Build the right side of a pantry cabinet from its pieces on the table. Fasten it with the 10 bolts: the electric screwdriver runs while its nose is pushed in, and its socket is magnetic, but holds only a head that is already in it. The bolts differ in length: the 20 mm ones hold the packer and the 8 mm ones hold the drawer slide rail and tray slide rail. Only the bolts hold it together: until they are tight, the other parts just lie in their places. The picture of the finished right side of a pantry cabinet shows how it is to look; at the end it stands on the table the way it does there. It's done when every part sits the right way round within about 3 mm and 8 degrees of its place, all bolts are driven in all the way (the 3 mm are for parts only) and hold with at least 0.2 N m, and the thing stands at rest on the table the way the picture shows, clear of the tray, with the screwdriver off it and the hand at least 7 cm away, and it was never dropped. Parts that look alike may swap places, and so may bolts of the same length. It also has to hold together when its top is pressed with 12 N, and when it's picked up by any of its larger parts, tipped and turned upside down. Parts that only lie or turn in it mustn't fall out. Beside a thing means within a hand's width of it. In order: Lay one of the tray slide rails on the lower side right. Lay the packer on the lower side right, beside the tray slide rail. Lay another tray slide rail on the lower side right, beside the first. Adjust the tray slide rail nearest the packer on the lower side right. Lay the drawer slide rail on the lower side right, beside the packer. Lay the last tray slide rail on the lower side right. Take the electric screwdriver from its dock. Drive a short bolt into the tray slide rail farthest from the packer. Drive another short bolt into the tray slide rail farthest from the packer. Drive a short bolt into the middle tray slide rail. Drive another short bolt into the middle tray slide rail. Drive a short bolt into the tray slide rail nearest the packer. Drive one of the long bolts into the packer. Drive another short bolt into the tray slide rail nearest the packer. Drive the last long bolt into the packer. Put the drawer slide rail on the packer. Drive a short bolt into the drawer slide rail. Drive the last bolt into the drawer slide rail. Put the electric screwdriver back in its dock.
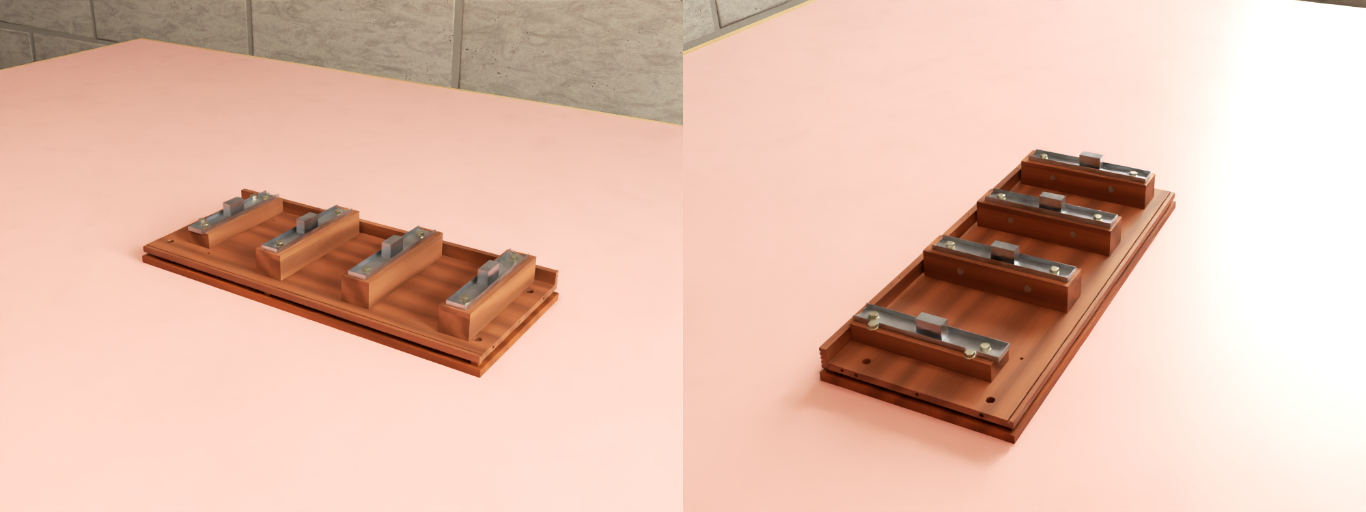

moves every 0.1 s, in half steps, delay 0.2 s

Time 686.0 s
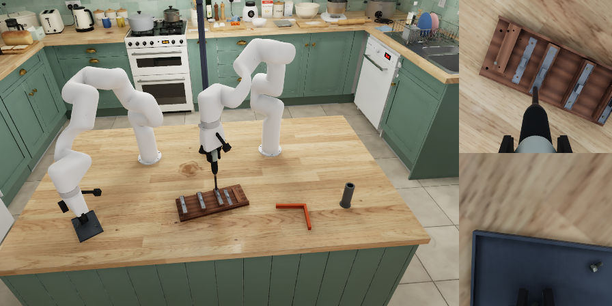C536 R340749477501600501568500427011e371626555 L480700514502600498424500434034e546615596

hold
L500498500
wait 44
R500506500
R502512500 L500500500
R502516502 L500500502
R502512500
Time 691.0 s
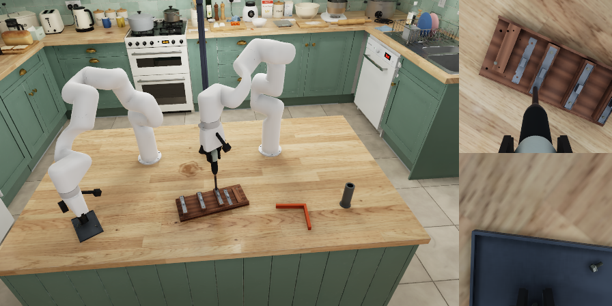C536 R340749477501600501568500427011e371626555 L480700514502600498424500434034e546615596

R500510500 L501500504
hold
R500502500 L502500500
R500500498 L500500498
